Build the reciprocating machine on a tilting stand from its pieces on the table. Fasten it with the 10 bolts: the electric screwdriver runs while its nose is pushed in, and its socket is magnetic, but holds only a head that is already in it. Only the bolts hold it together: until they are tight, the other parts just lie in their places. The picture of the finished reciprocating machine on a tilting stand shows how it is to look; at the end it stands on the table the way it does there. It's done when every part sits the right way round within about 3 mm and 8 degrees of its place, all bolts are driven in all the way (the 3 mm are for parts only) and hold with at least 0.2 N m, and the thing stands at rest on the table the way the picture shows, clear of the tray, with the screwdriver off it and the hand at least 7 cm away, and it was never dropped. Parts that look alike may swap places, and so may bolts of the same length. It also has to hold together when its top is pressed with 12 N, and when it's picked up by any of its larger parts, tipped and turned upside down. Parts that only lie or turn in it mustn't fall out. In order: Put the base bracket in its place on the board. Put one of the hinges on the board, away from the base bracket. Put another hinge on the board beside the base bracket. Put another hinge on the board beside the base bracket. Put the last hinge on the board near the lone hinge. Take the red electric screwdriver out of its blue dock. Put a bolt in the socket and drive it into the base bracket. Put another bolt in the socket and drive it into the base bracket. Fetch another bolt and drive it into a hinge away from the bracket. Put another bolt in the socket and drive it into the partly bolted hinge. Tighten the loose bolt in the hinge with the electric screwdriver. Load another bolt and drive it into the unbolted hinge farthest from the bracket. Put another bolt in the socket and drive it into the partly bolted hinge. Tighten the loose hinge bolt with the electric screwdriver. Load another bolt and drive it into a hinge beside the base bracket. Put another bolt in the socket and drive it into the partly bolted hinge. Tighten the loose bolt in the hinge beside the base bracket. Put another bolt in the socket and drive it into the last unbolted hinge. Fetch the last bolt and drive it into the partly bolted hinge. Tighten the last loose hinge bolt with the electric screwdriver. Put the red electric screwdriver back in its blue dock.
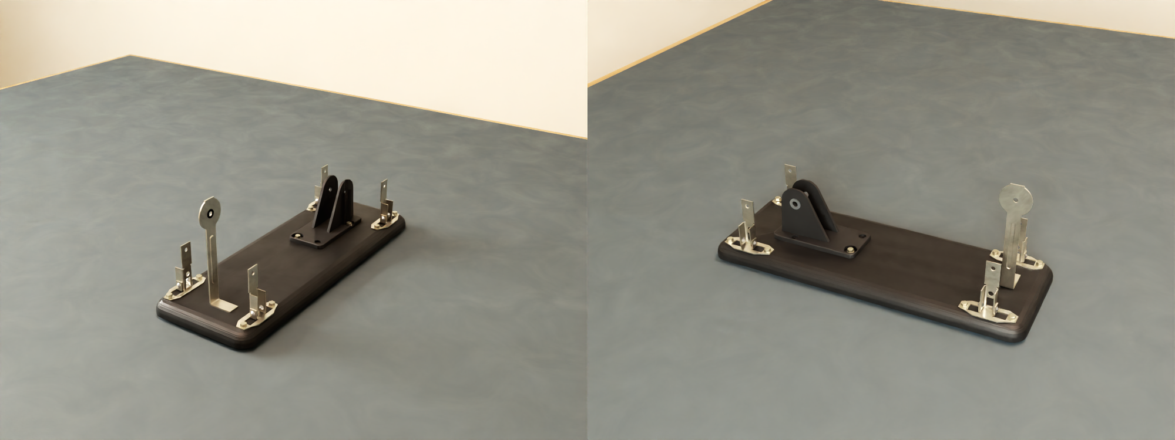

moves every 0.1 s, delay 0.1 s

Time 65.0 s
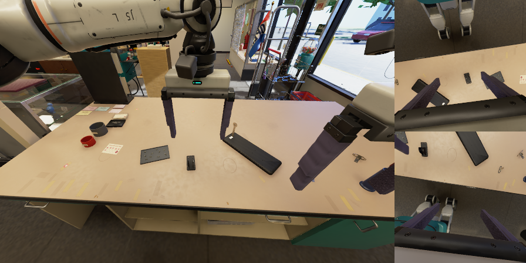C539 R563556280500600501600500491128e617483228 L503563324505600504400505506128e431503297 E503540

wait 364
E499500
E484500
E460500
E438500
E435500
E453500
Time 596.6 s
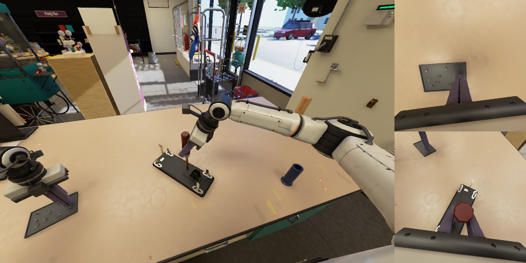C539 R485606345451586513529502596030e589554311 L374636304503600491579503561001e375562234 E486540

R499505500 L547497510517519489500
R499506500 L549500511519520488500
L550500511520521489500
L551499511521520490500
L550498512522519491500
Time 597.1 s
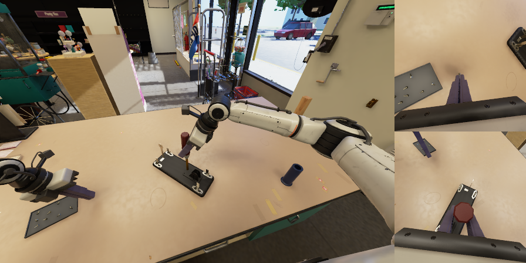C539 R485607345451586513529502596030e588554311 L398634310523596518593473526001e372563222 E486540

L549498512523518493500
L549498511524517494500
L549497510525517495500
R500504500 L548497509527515496500
L547496508527513497500
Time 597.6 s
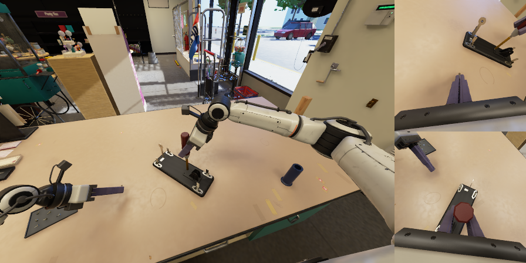C539 R485607345451586513529502596030e588554311 L426634317545577545589461477001e374568214 E486540

R500504501 L548496508527512498500
L549496508528511499500
L545494508527509499500
L539493508526508500500
L533495507522506501500
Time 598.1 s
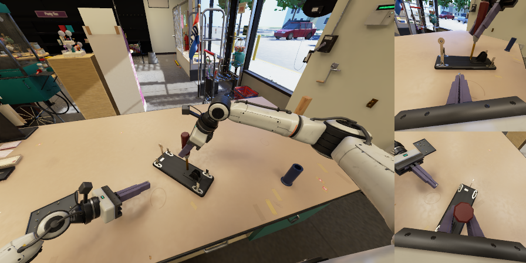C539 R485607345451586512529502596030e588554311 L450632322558549565580478445001e382583210 E486540

R500504500 L527498505518504501500
L520499503513503501500
R499505500 L514499502509502500500
L507500502505501500500
L503500500
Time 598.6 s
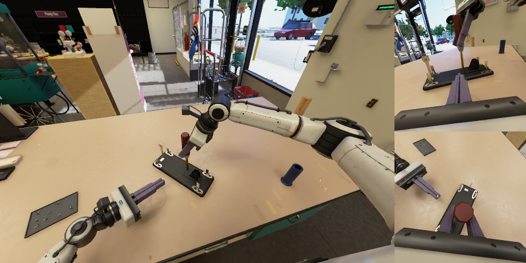C539 R485607345451586513529502596030e588554311 L466629326564524573575501434001e399600207 E486540

R500504500 L500500500
hold
hold
hold
hold
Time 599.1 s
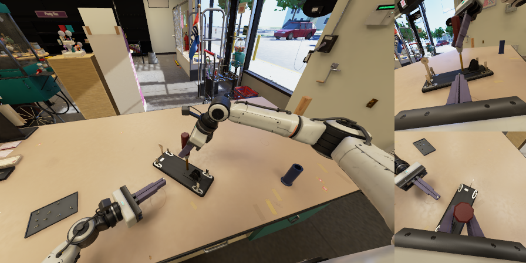C539 R485608345451586513529502596030e588554311 L466629326564523573575502433001e400600206 E486540

hold
hold
hold
R500505500
hold
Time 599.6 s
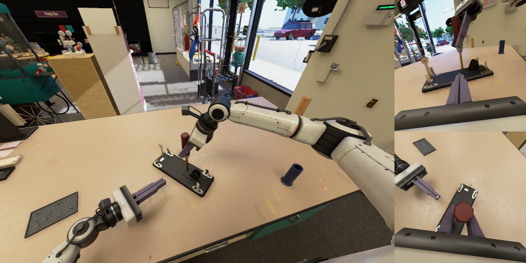C539 R485608345451586513529502596030e588554311 L466629326564523573575502433001e400600206 E486540

hold
R500504501
hold
hold
hold
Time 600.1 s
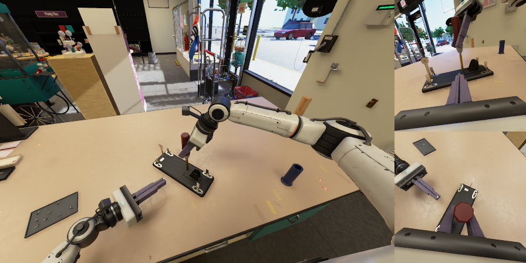C539 R485608345451586512529502596030e588554311 L466629326564523573575502433001e400600206 E486540

R499505501
hold
hold
R500504501
hold
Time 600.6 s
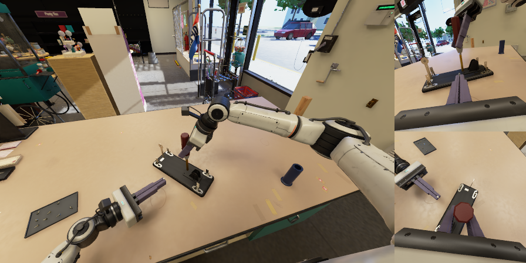C539 R485608345451586512528502596030e588554311 L466629326564523573575502433001e400600206 E486540

hold
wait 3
R500503500
R500501501
R500500501
R500500501
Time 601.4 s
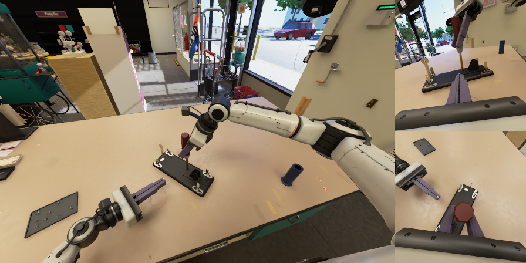C539 R485608345451586513528502596030e588554311 L466629326564523573575502433001e400600206 E486540

R500500501
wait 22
R500500500
R500499500501499500500
R500497500
R500496501500499500500
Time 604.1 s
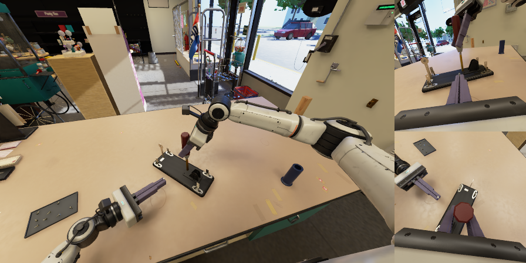C539 R485607345451586512528502596030e588554311 L466629326564523573575502433001e400600206 E486540

R500495500500497500500
R499495500501497500500
R499496500501500500500
R500499499500503500500
R500499500500505500500
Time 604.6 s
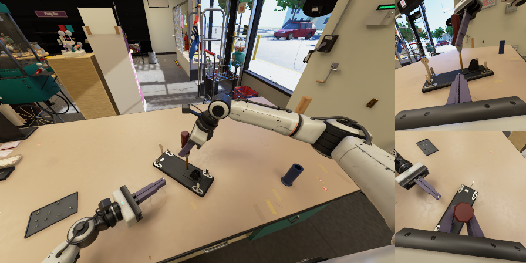C539 R485606345450586511525502597030e588554311 L466629326564523573575502433001e400600206 E486540

R500499500500504500500
R500498499500500500500
R500497499500497500500
R500495500
R500495500
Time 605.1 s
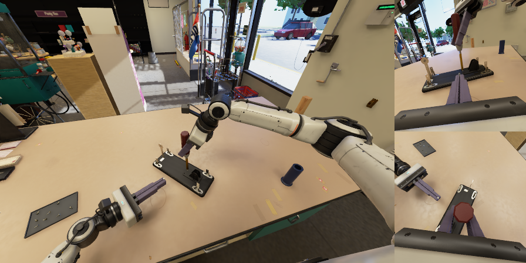C539 R485606345451586513528502596030e588554311 L466629326564523573575502433001e400600206 E486540

hold
hold
hold
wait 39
R501494500
R501481500
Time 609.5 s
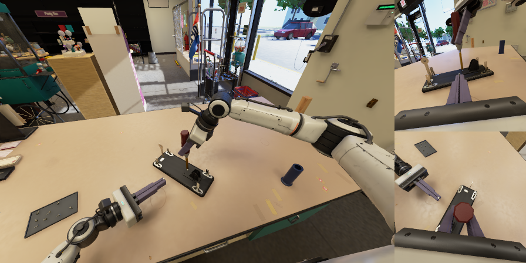C539 R485605345451586512528502596030e588553311 L466629326564523573575502433001e400600206 E486540

R499470498
R492467492
R482471484e486484507
R472479476
R465485471
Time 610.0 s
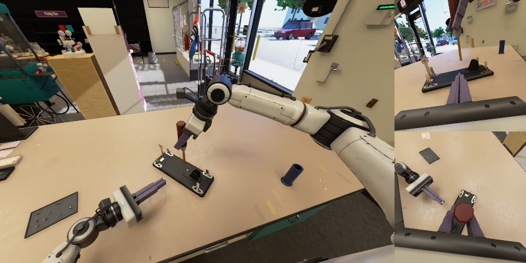C539 R483592343451586513528502596030e585547313 L466629326564523573575502433001e400600206 E486540

R464489470500501500500
R468492474
R478501481
R487510488
R495513495
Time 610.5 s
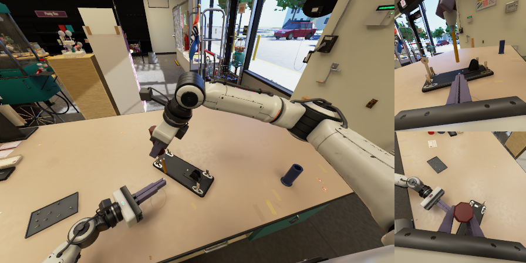C539 R464587327451586513529502596030e570545317 L467630326564523573575502433001e400600206 E486540

R500510499e502503500
R501505500
hold
hold
hold
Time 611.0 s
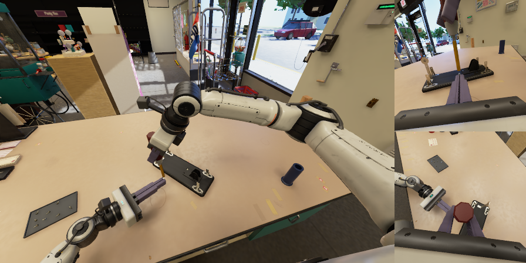C539 R463591326451586513529502596030e570546317 L466628326564523573575502433001e399600206 E486540

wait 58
L500500500500500500508
L501498501
L501496502
L501496501
hold
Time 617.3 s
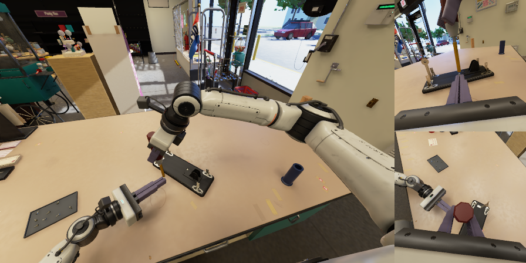C539 R463591326451586513529502596030e570546317 L467628327564523573575502433002e399600207 E486540

L500498500
L500498500
L500498500
L500498500
L500497501
